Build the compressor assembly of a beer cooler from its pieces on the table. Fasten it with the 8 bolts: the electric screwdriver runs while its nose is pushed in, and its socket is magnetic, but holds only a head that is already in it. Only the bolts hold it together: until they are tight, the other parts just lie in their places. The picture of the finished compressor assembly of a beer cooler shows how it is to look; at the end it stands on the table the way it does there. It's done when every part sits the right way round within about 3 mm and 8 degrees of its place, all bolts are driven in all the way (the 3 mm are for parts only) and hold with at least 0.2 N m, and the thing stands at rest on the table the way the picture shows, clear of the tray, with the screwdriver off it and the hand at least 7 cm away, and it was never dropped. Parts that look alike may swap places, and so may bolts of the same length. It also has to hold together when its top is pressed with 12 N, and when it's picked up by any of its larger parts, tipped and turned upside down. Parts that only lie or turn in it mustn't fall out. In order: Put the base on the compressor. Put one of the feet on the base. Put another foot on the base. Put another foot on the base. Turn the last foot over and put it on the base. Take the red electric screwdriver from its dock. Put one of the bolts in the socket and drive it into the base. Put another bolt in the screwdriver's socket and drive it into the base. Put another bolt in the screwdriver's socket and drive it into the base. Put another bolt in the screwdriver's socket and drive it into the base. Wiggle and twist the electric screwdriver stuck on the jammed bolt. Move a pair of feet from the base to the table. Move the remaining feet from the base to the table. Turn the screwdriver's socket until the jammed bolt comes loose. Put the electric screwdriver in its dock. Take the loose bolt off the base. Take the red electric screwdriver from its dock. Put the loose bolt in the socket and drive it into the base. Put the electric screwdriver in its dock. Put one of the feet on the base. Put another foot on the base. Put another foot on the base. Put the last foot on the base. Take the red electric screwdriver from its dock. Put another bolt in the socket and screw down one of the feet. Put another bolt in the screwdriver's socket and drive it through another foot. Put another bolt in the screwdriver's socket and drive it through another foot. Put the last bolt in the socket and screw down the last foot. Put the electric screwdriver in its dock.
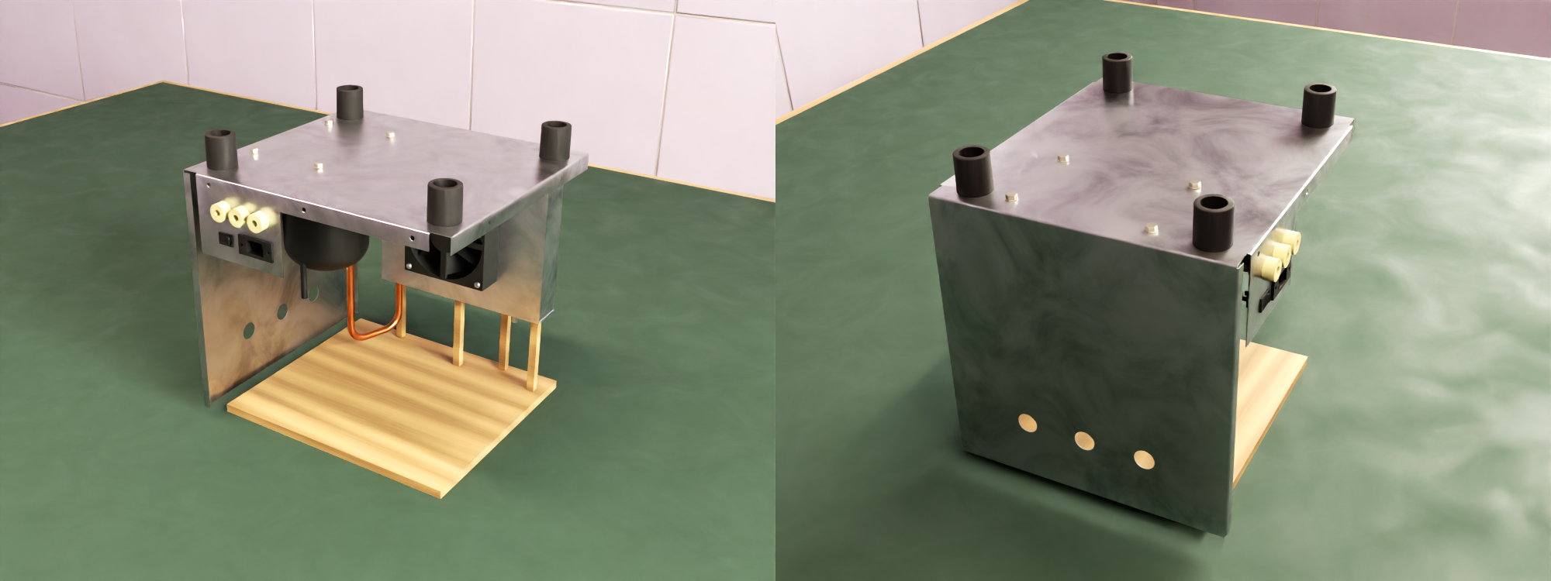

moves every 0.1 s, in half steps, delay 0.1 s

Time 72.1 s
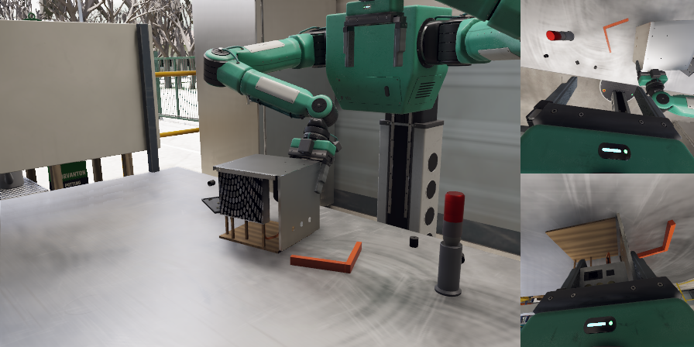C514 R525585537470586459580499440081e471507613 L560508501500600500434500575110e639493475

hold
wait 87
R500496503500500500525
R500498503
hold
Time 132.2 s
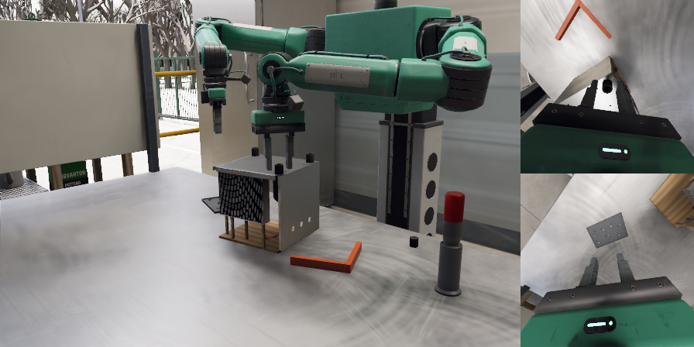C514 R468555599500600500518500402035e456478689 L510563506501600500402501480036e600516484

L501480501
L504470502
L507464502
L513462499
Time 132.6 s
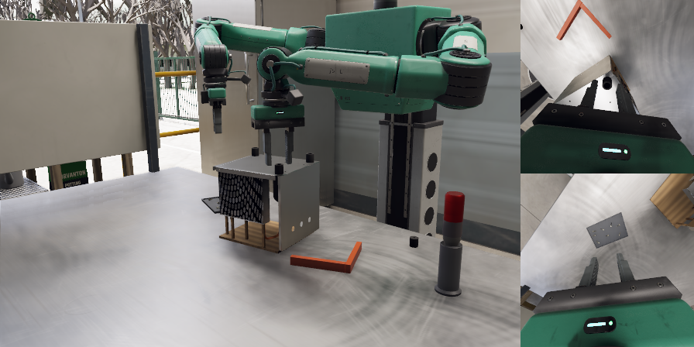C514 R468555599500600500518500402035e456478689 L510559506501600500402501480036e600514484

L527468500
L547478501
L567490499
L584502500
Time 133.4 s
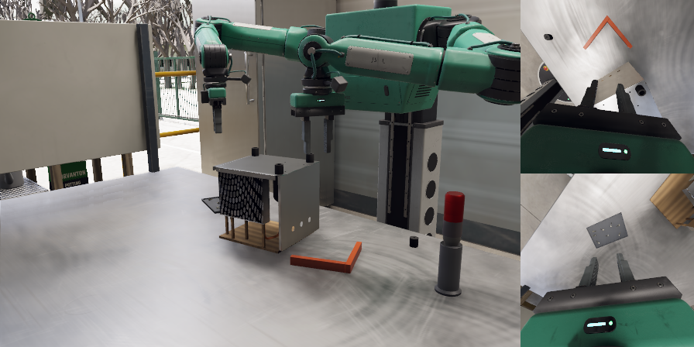C514 R468555599500600500518500402035e456478689 L536557506500600500402500480036e627514478

L589554504
L589558504501500499497
L588560502
L588562502
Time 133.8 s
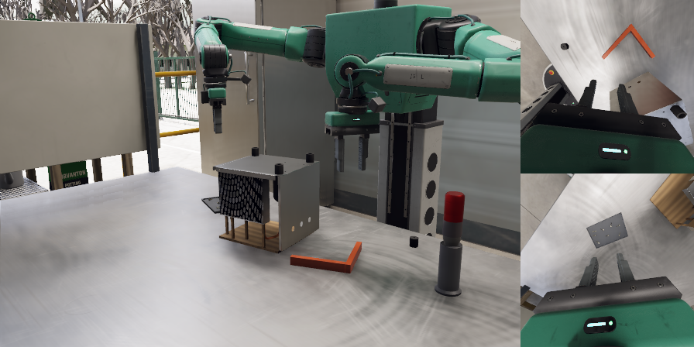C514 R468555599500600500518500402035e456478689 L555569507500600500402500480038e646518479

L585564502
L584564500
L584566500
L578566500
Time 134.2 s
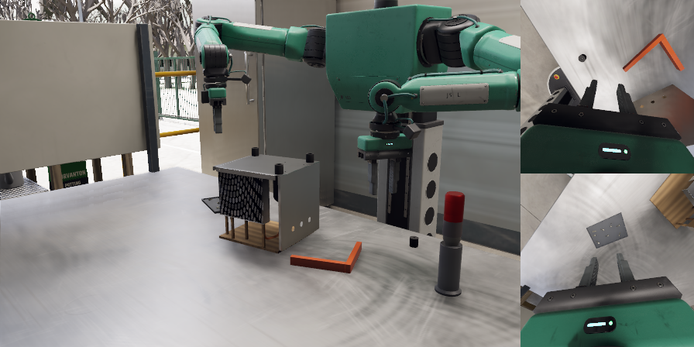C514 R468555599500600500518500402035e456478689 L573583507500600500402500480038e665518482

L568566501e554492516
L555566499
L540562499
L523556501
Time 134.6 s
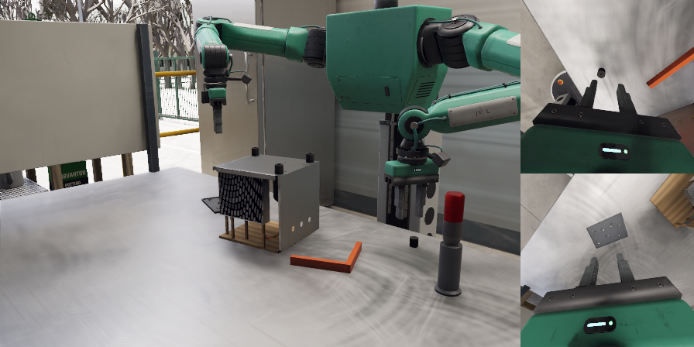C514 R468555599500600500518500402035e456478689 L587598506500600500402500480038e674517486

L511548503
L503534506
L501524504
L500514503
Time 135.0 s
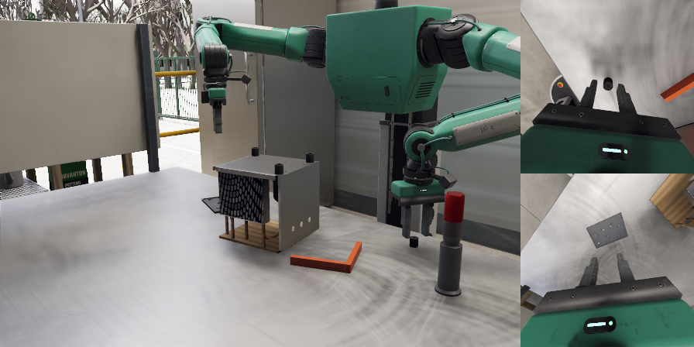C514 R468555598500600500518500402035e456478688 L589607507500600500402500480038e674521486

L501506501
hold
hold
hold
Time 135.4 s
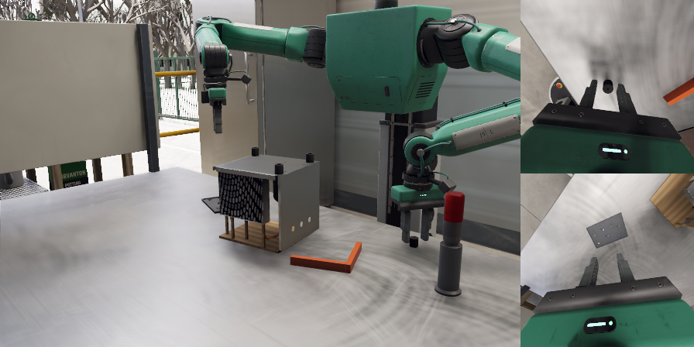C514 R468555599500600500518500402035e456478688 L589609507500600500402500480038e674521486

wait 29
L499498501499500501500
L497498503499500501462
L498498504499500501500
hold
hold
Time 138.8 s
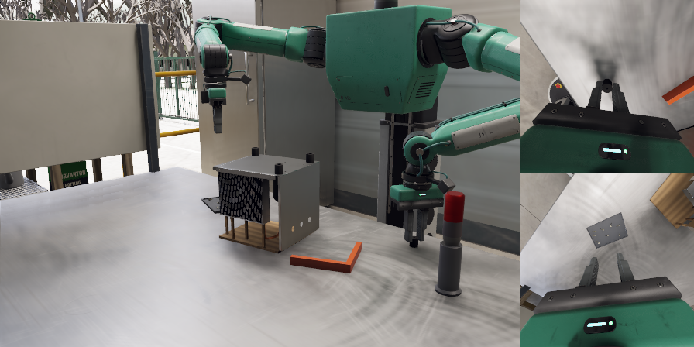C514 R468555599500600500518500402035e456478688 L588609507500600499402499480019e673521486

hold
R504496499499500499500 L500494500
R507496496495500497500 L500488500
R513494491492500494500 L501482501
R519492488489500491500 L501476501
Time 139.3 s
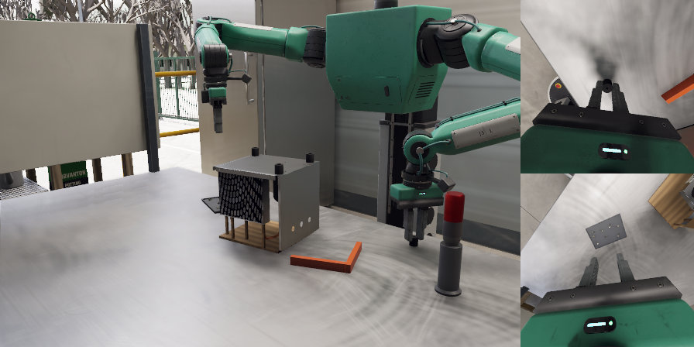C514 R469555597502600497518496402035e456479689 L588607507500600499402499480019e674520486

R527488482485500486500 L499472501
R531488478481500485500 L494470505503500503500
R534488472480500483500 L487468512509500508500
R536486471477500480505e501510510 L479464516513500512500
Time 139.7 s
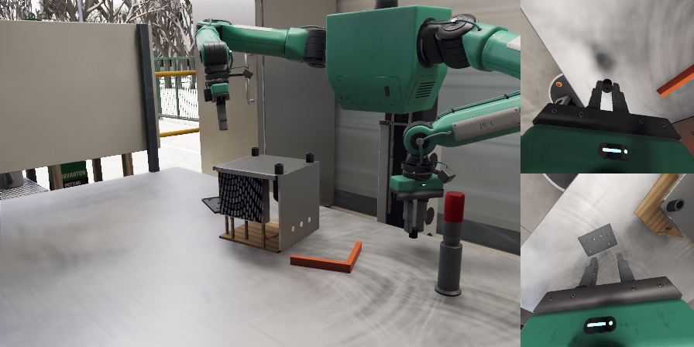C514 R474553593511598486517484403035e457481692 L587601508498600501402498480019e675518486

R537482469476500479500 L471458521517500517500
R540482470476500479500 L462452526523500520500
R541482468476500479497 L454446530526500523500
R539482468477500480500 L451444533527500524500
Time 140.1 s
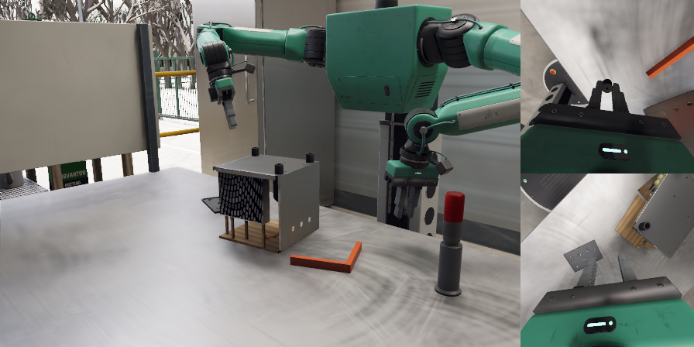C514 R482549586526592469513465407040e457484694 L580592512485598515403489479019e677515486

R537480467476500479500 L451442533528500526500
R539478468476498479500 L454442530528500526500
R540478470474498480500 L456442529527500524500e500490497
R540478470474500480500 L456442529527500524500
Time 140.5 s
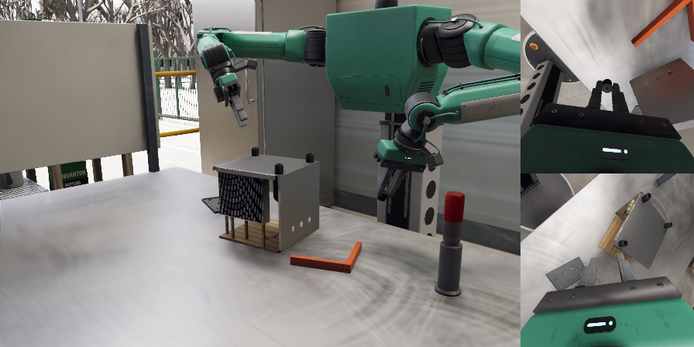C514 R490545578539580454507448415037e457489695 L570580519468588535406476475019e678513486

R538480471476500479500 L456442529530500524500
R537480472476500479500e499524496 L454442530530500524500
R537480469476500479500 L454438530528500526500
R538478471476500479500 L454436530528500526500
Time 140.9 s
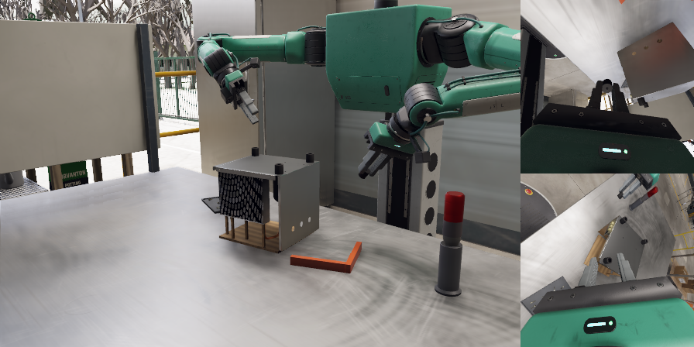C514 R498541572550563441498433426037e457494695 L560567525454572552411465469019e676514486

R537478472476500479500 L456438529527500524500
R537478472476498479500 L455438527527500524500
R537480472474498480500 L457438527528500526500
R535478474474500480500 L457438527528500526500
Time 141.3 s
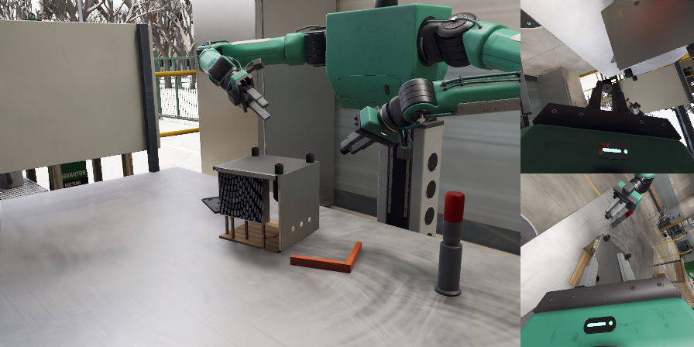C514 R506537565560543432487422439037e457504693 L550554531443551565418457461019e673518486

R537476475476500479500 L457436527528500526500
R537476475476500479500 L457434530528500526500
R535478474476500479500e507566478 L459436529527500524500
R537480472478500482500 L460438525526500523500e464546502
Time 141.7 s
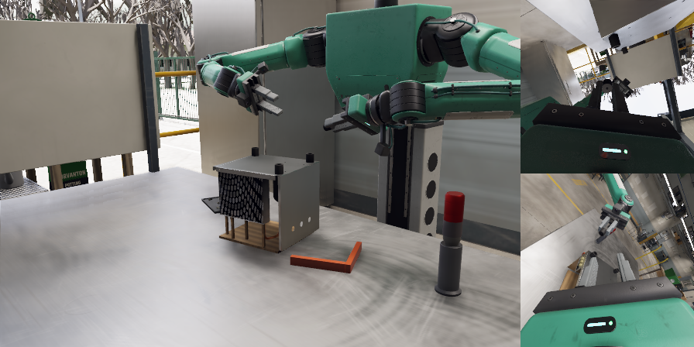C514 R514532559564521427475415453037e458517689 L540540536436524573427452452019e667527486

R536484471481500485500 L468446521523500520500
R536484471485500486500 L472452517519500518500
R533490471488500489500 L482468513513500512500e477544513
R533492471491500492500 L490480509508500509500
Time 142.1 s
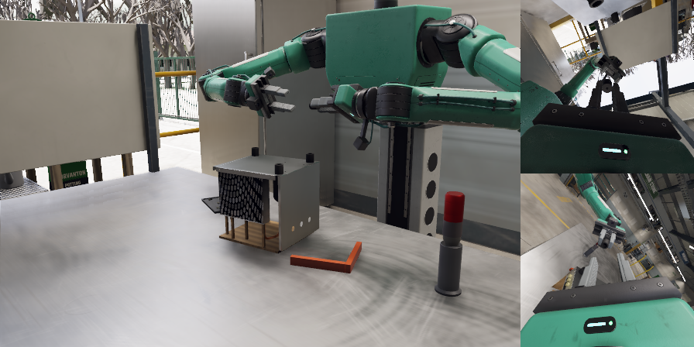C514 R521529552566504425465413464037e460528682 L533529540434504575434450444019e661535488

R528496475 L497492505
R522496480 L500496503
R516496485
R510496491
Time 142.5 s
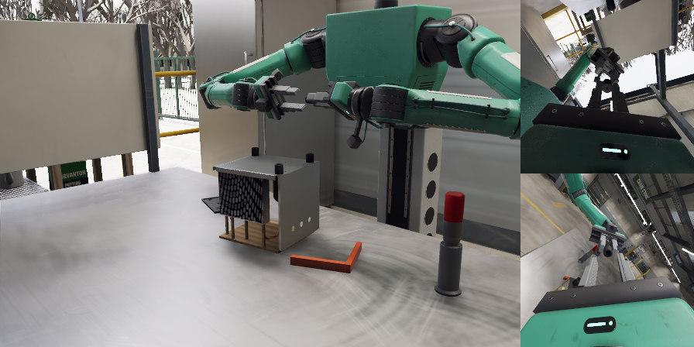C514 R526528547566501425463413467037e460531676 L532528541434500575435450443019e660537488

hold
R503498500
R501498501
hold
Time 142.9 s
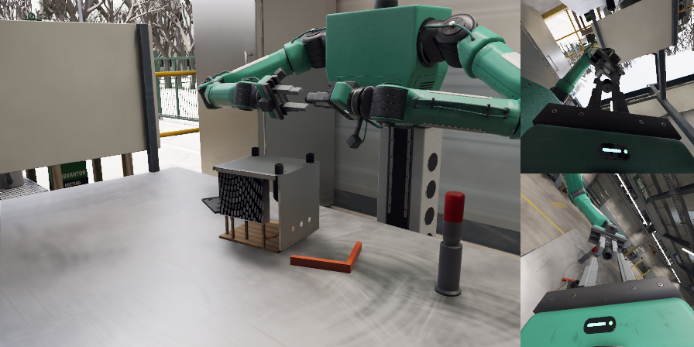C514 R527528545566501425463413467037e460531674 L532528541434500575435450443019e660537488

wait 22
R504498499499500499500
R509498495497500497500
R512498489496500498500
R515496487496500498500
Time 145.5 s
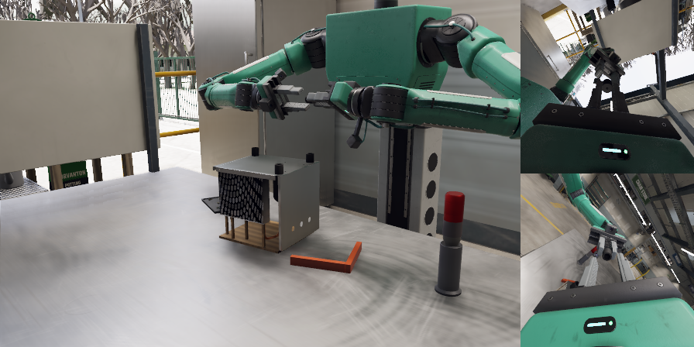C514 R528528544566499425462413468037e461533673 L532528541434500575435450443019e660537488

R513496488
R509498492
R506498497
hold
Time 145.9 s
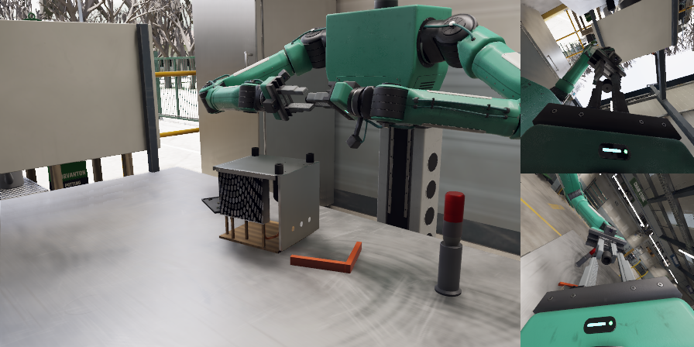C514 R531528542566497425461413469037e461534670 L532528541434500575435450443019e660537488

hold
R501498504500500500462
hold
R501498501
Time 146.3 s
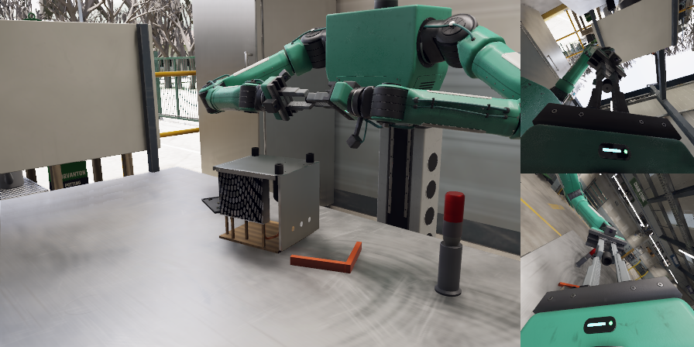C514 R531528542566498425461413469018e461534670 L532528541434500575435450443019e660537488

hold
hold
hold
L500500503500500500500
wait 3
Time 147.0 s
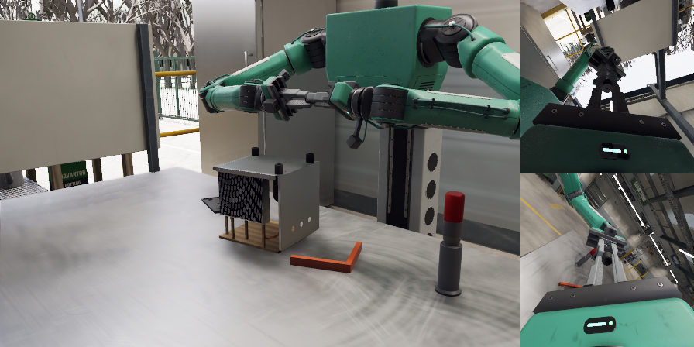C514 R531528542566498425461413468018e461534670 L532528541434500575435450443019e660538488

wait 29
L503498503500500500519
hold
L500498503
hold
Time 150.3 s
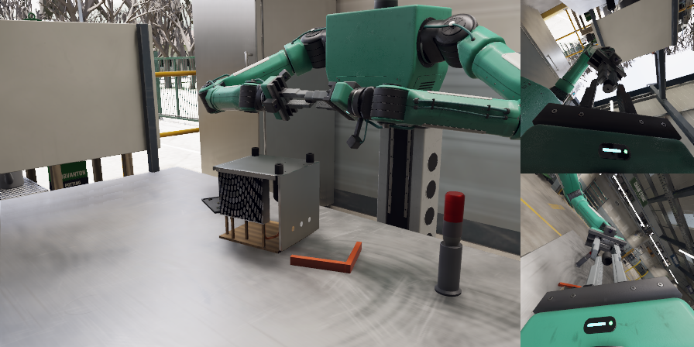C514 R531528542566498425461413469018e461534670 L532528541434500575435450443038e660538488

R498498504 L503498500
R495498510 L507498496
R492498512 L510498493
R489498515 L512498489e508508506
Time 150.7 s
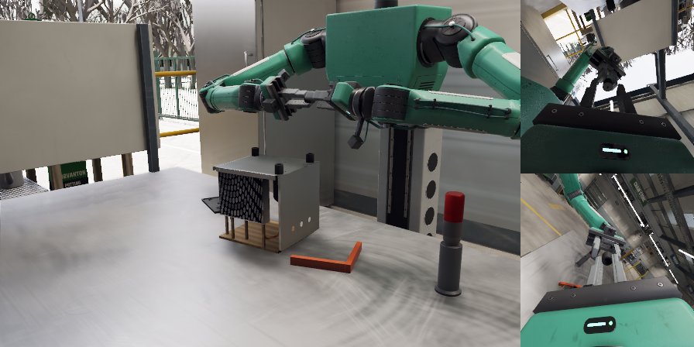C514 R530528543566498425461413469018e461534671 L533528540434500575435450443038e662537489

R486500515501500501500 L515498487e512516511
R484504512504500504500 L519500483
R483506508508500506500 L523500474
R480510499513498512500 L529498469e526500509
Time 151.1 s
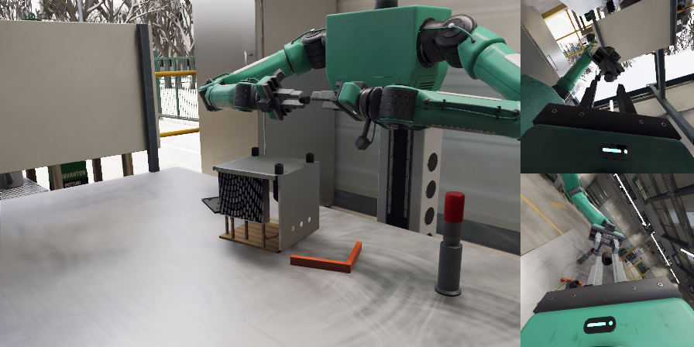C514 R526529545566502425463413466018e460531674 L537528535434500575435450443038e666538490

R476516492519498518500 L538498458e532510517
R470518487524500521500 L547498445e538518525
R464520487527502524500 L556498437e541516528
R461522487528500526500 L563498433e541518531
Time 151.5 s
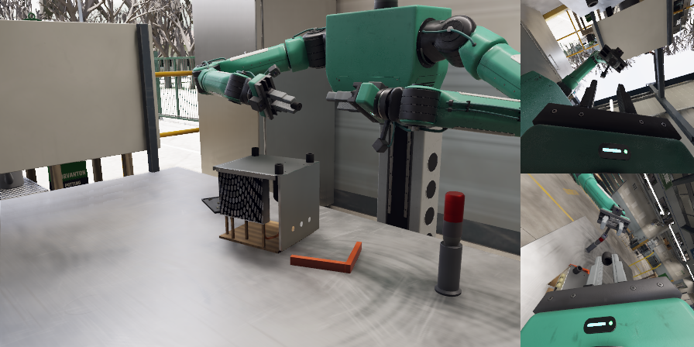C514 R519533542564523427476416452018e455511670 L547528523434500575435450443038e675540495

R460522488528500526500e489390461 L566498433e533528534
R458522489530500527500 L566498430e528528531
R458520489530500527500 L559498440e517526528
R458522489530500527500 L548496452
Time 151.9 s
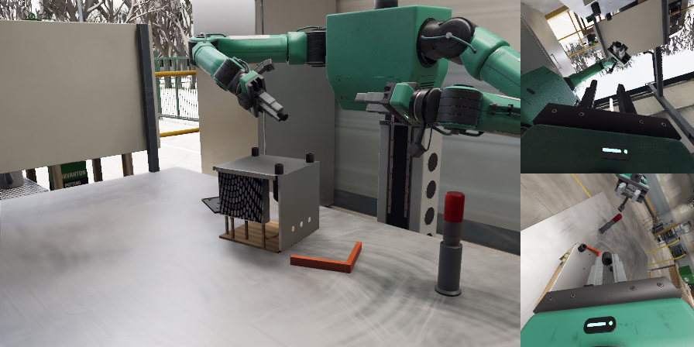C514 R511538539558550435492425435018e453489662 L560528509434500575435450443038e682545502

R459522491530500527500 L536498465e508506509
R458520492528500526500 L524498476e501512507
R457518491528500526500 L513498488
R458518492528500526500 L506498497
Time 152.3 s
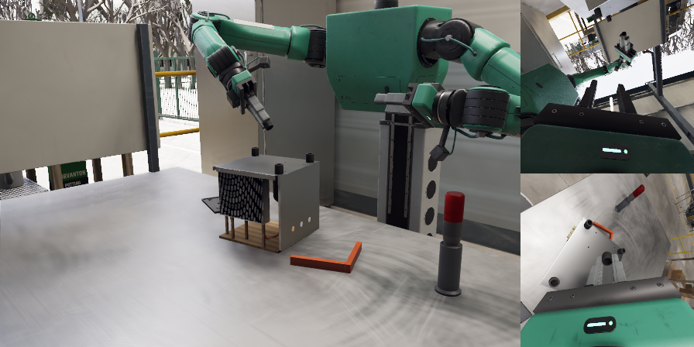C514 R501543537546572449505440420018e457474652 L566528502434500575435450443038e684546504

R458518492528500528500
R458520492528500528500
R458520492528500526500
R456518493528500526500
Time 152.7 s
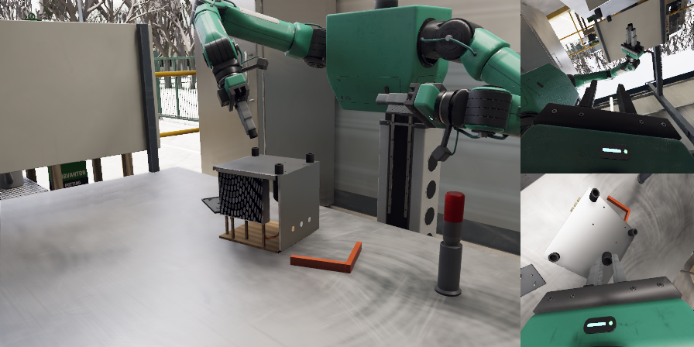C514 R492547534530589466514461409018e463464639 L566528502434500575435450443038e684546504

R456518493528500526500
R458514492528500526500e539476430
R459516493525500525500
R461518495524500524500
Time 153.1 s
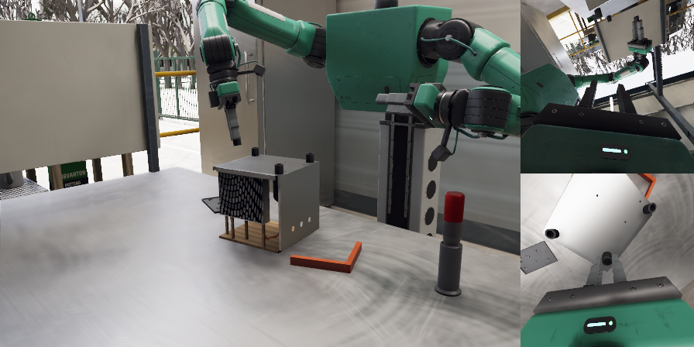C514 R482551532512598486520484403018e470459625 L566528502434500575435450443038e684546504

R466522498520500520500e520522450
R475526499516500515500
R483528502509500510500
R491526502505500506500
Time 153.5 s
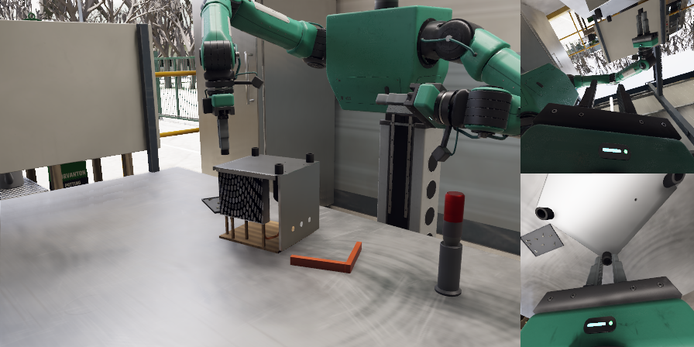C514 R476558531500600499521499402018e474463617 L566528502434500575435450443038e684546504

R498520504
R500514503
R500506503
hold
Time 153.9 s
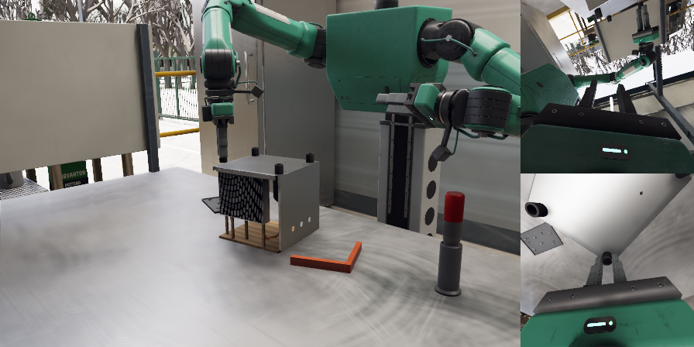C514 R476560531500600500521500402018e474465616 L566528502434500575435450443038e684546504

R500498503
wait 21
R500500503
R497502503
R496504501e495518497
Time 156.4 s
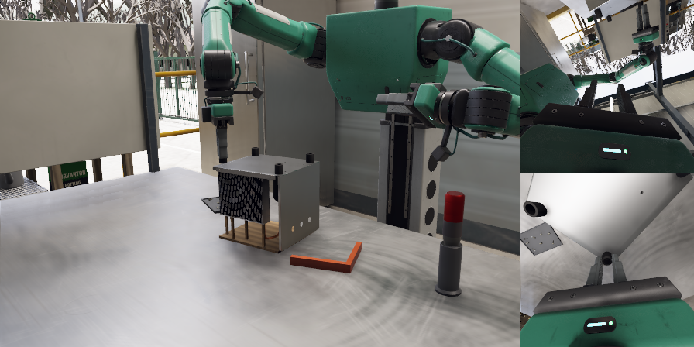C514 R476561531500600500521500402018e474465616 L566528502434500575435450443038e684546504

R496504501
R498504504e493522501
R501504504
Re494518500
